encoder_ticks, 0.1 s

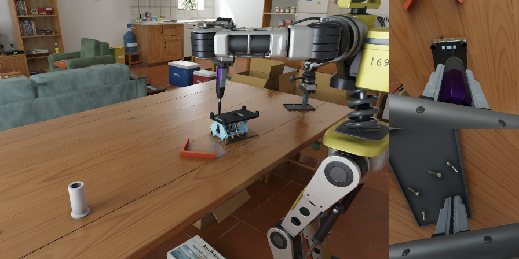R joints 64 72 -98 65 -83 57 -55, 386 -552 15, 0 0 -100, 72 -69 0, 2. L joints 87 33 -84 98 -92 95 -55, 452 115 235, 1 1 -100, 86 -51 0, 32. Torso joints 438. Base. Camera -271 1029 520, 63 -67 -38, -73 -69 1
2774,2864,930,2787,1108,2691,1424,2,3034,2418,1098,3161,997,3133,1417,32,438,0,0,2048

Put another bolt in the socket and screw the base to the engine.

2777,2867,931,2791,1106,2695,1425,0,3032,2417,1098,3158,997,3132,1416,22,438,0,0,2048
